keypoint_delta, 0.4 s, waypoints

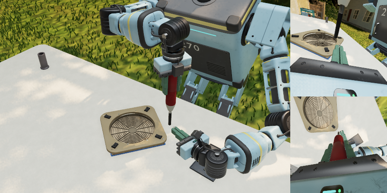R 74 571 789, -1 100 1, 91 1 41, 36. L 96 761 784, -55 9 83, 83 0 56, 2. Base. Camera 837, -1 61 80, 100 2 0

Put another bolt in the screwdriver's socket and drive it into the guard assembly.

R516504503509500505491500496 L500500500496500498504500503
